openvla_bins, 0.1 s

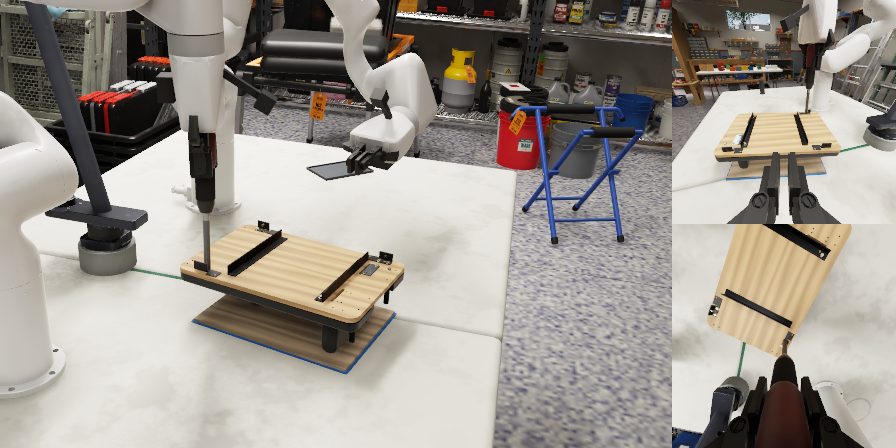R -192 -98 1015, -2 91 41, 0 41 -91, 33. L 42 -113 1269, -50 49 -71, -86 -25 44, 8. Camera 610, 5 -91 -40

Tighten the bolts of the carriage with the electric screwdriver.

128 128 128 128 128 128 0 128 128 128 128 128 128 26
